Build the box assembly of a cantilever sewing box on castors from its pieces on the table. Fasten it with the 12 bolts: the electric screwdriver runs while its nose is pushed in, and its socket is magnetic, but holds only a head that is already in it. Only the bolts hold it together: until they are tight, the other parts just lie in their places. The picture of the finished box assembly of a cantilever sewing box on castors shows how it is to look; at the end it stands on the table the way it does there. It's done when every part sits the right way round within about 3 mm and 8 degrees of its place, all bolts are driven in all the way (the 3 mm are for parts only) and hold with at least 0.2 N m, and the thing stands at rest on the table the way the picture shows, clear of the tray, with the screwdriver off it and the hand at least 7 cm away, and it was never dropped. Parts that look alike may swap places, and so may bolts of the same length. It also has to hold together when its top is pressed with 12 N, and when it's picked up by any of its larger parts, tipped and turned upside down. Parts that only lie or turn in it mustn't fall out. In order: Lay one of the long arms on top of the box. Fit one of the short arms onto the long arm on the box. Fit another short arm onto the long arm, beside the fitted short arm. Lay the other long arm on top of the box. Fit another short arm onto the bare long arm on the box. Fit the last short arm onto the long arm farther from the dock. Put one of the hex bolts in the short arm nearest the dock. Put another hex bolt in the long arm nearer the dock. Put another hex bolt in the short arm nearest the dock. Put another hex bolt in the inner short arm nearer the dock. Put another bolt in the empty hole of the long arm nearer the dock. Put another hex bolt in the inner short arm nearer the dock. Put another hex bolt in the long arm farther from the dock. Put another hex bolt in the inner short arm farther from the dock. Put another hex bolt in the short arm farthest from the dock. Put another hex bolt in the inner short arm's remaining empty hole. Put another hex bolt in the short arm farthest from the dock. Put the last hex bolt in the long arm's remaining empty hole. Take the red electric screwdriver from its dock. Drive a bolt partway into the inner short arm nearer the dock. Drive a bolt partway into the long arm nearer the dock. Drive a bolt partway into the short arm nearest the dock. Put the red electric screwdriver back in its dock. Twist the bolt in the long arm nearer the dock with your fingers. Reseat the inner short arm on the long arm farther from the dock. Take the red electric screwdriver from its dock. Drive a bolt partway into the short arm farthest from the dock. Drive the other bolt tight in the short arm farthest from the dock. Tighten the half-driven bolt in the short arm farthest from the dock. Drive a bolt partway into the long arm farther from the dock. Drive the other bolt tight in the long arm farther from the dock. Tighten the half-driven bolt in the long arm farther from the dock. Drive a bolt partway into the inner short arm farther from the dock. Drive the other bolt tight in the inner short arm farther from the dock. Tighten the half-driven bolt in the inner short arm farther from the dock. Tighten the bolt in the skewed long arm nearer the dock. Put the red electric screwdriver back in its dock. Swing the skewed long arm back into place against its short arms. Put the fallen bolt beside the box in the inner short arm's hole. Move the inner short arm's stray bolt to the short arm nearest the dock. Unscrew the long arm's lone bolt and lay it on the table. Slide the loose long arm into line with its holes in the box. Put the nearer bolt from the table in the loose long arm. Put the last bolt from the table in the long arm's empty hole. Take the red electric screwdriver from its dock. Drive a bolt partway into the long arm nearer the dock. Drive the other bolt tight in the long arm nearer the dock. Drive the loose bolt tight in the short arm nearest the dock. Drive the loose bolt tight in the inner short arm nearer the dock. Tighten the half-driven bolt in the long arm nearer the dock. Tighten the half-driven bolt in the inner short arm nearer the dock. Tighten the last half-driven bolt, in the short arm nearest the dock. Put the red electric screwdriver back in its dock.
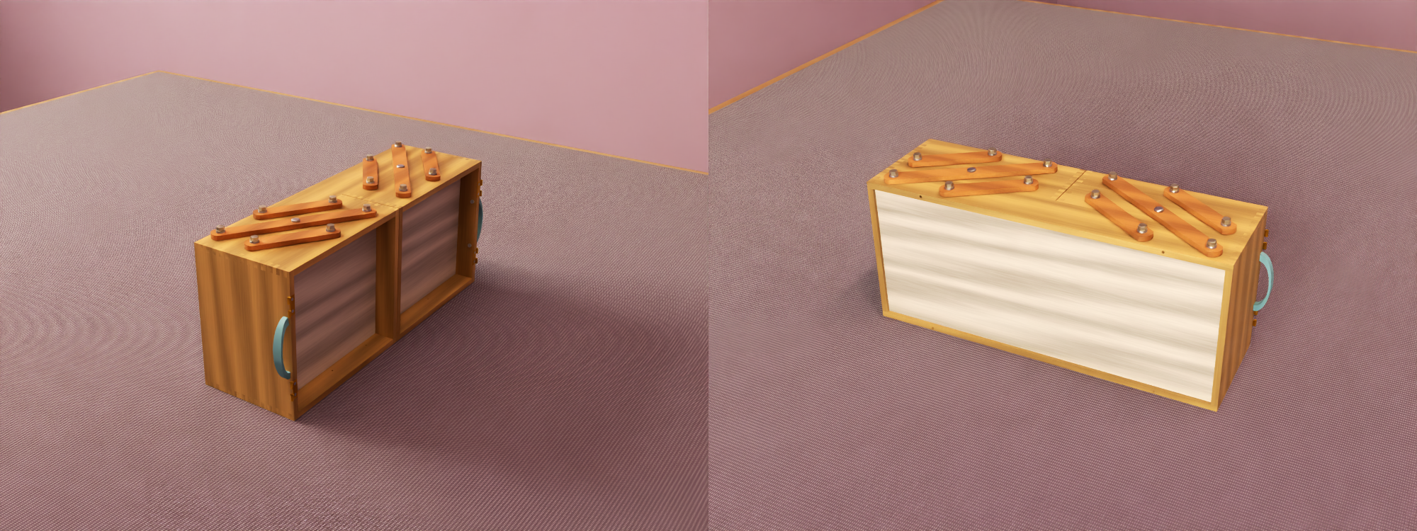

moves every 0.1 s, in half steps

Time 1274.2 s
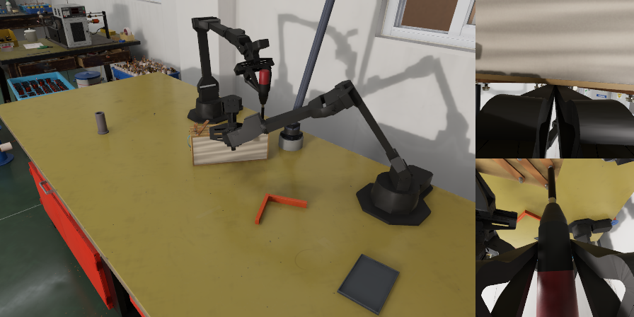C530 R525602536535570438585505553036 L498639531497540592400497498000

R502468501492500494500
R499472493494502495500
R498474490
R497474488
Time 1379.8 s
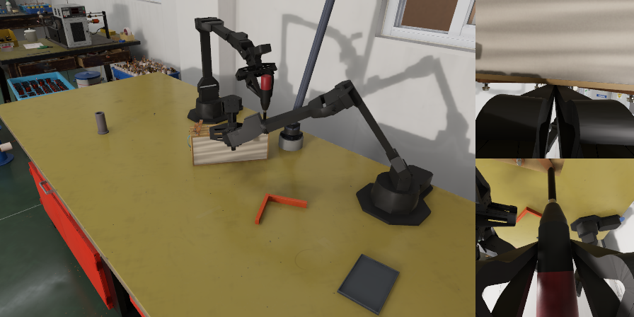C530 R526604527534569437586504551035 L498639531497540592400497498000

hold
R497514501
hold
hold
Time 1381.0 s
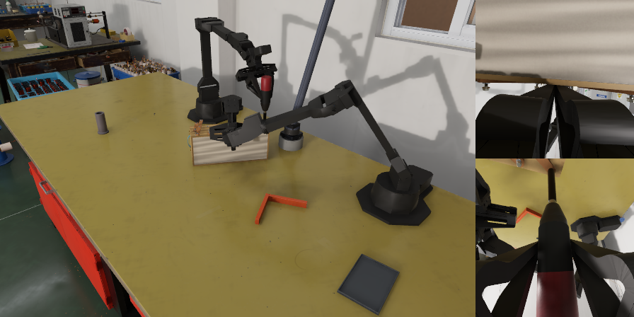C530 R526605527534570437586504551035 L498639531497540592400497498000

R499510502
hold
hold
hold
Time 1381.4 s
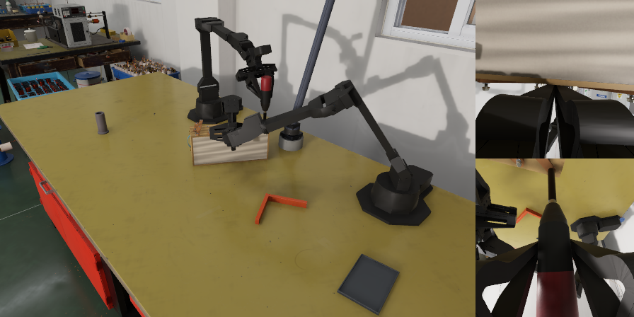C530 R526605527534570437586504551035 L498639531497540592400497498000

hold
R497510501504502502500
hold
hold
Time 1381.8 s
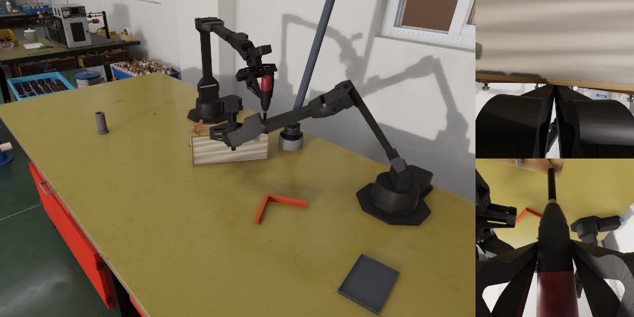C530 R526605527534570437586504551035 L498639531497540592400497498000

hold
hold
hold
hold
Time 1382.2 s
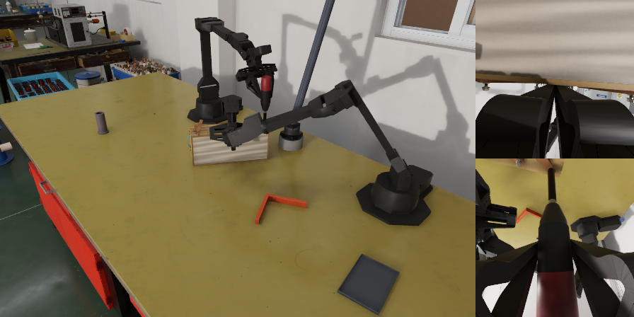C530 R526605527534570437586504550035 L498639531497540592400497498000

hold
hold
hold
hold
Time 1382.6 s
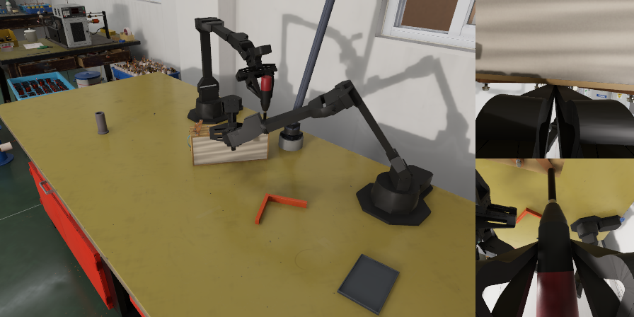C530 R526605527534570437586504550035 L498639531497540592400497498000

hold
hold
R500492500500500500500
R501460498491500496500
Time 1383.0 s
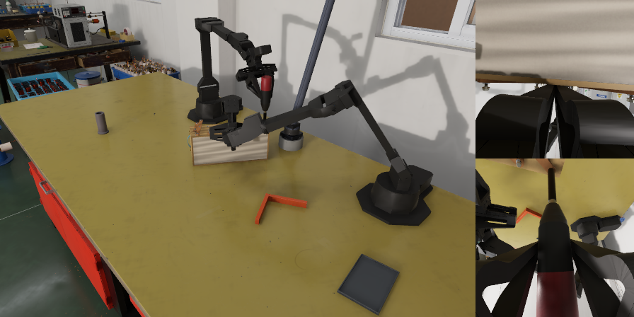C530 R526605527534570437586504550035 L498639531497540592400497498000

R502438496486500492500
R502430496484500491500
R502426496
R502420496
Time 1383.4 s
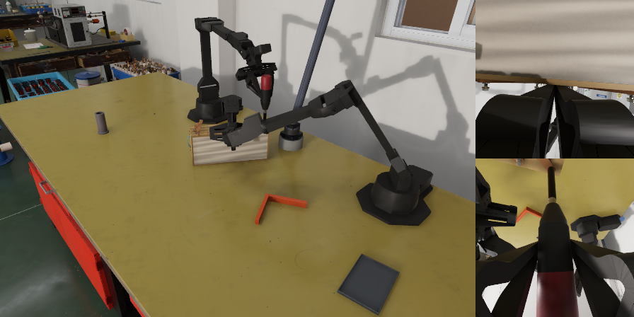C530 R526604527534569437586504550035 L498639531497540592400497498000

R499416497
R498418499487500494500
R497426501
R497430501
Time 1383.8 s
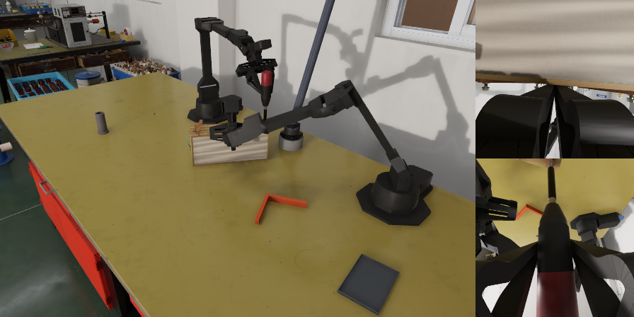C530 R526600527534569436586504550035 L498639531497540592400497498000

R500434500
hold
hold
hold
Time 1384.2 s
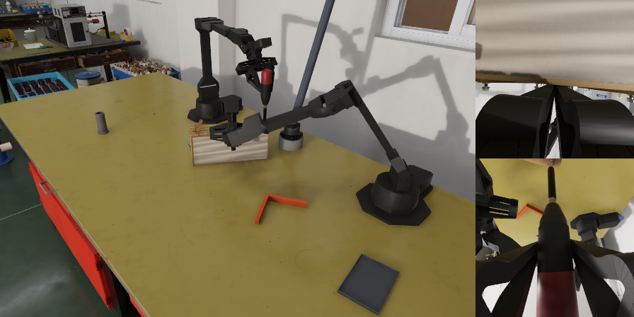C530 R526599527534570437586504550035 L498639531497540592400497498000

hold
hold
hold
hold
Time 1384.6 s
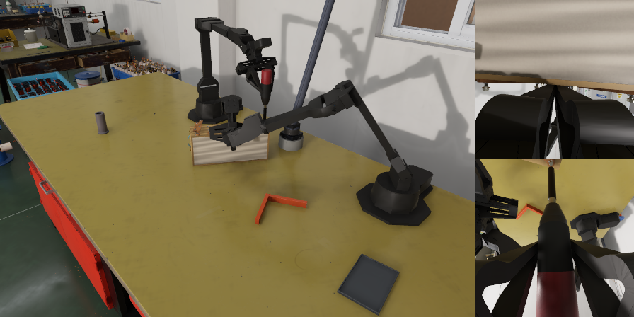C530 R526599527534570437586504550035 L498639531497540592400497498000

hold
hold
hold
hold
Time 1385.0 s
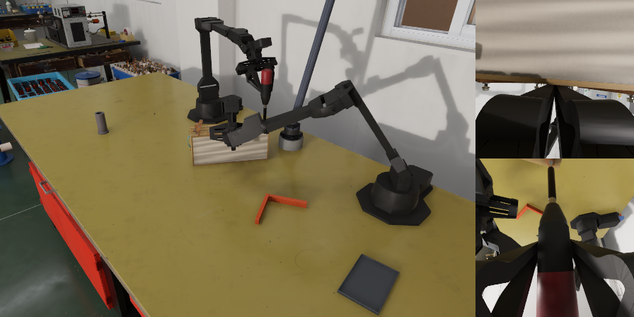C530 R526599527534569437586504550035 L498639531497540592400497498000

hold
hold
hold
hold
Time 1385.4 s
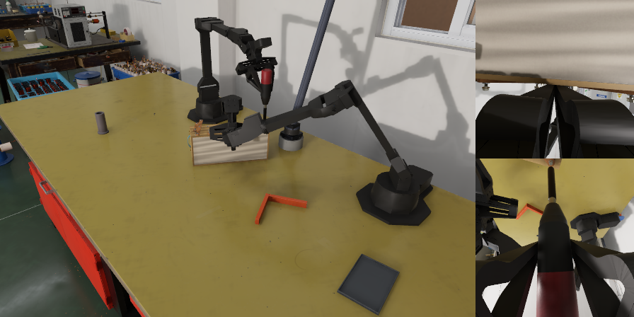C530 R526599527534569436586504550035 L498639531497540592400497498000

hold
hold
hold
hold
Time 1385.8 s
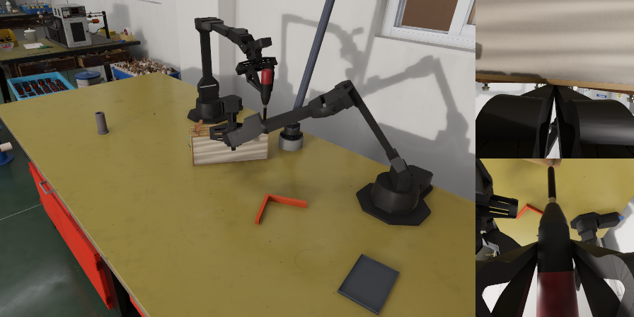C530 R526599527534569436586504550035 L498639531497540592400497498000

hold
hold
hold
hold
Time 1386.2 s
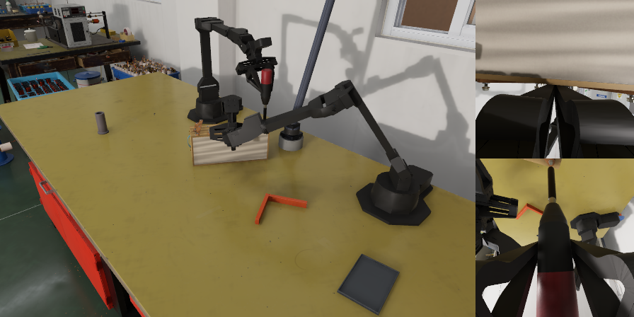C530 R526599527534569436586504550035 L498639531497540592400497498000

hold
hold
hold
hold
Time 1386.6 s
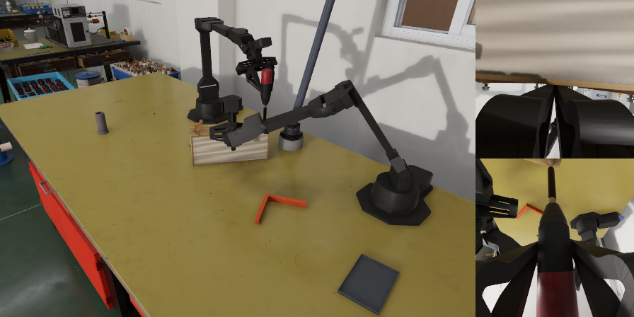C530 R526599527534569436586504550035 L498639531497540592400497498000

R497446501
R492448503488502492500
R482450507489504495500
R466454513489506495500
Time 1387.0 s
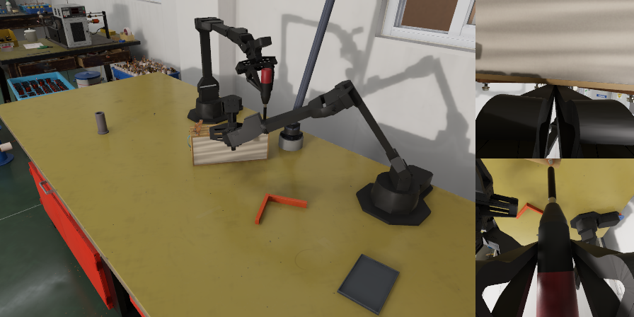C530 R526598527534569436586504550035 L498639531497540592400497498000

R448460518491510496500
R430462524493514497500
R418462527493516497500
R413466533491516496500
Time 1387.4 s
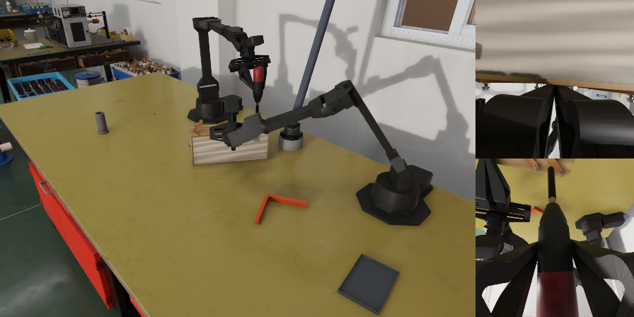C530 R518598530530569435589505546035 L498639531497540592400497498000

R412468535491516496500
R415470534491514496500
R423470531491514496500
R436474526
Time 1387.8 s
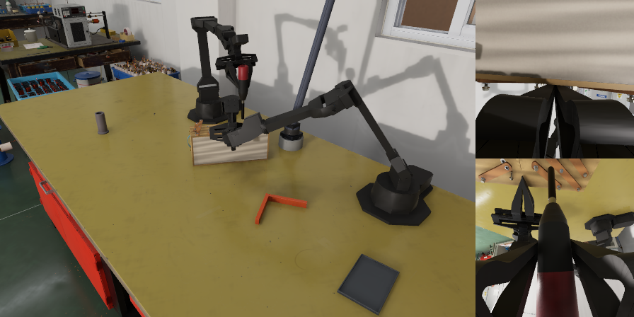C530 R505598535525569432592505538035 L498639531497540592400497498000

R453478521492508499500
R472480514
R486480507
R490478502490502498500
